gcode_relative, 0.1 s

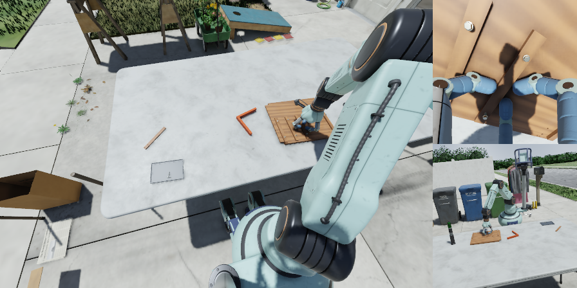R 359 -358 16, -2 -9 -100, -9 -99 10, 23, tips 0 -21 132, 16 11 132, -16 11 132. Base. Head -14 62. Camera 41 194 650, 46 -11 -88, -24 -97 0

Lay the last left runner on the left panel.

G91 G1 X0.0 Y0.0 Z0.0 A0.0 B0.0 C0.0 S25.2
M100 (thumb) 0.0 0.2 1.0
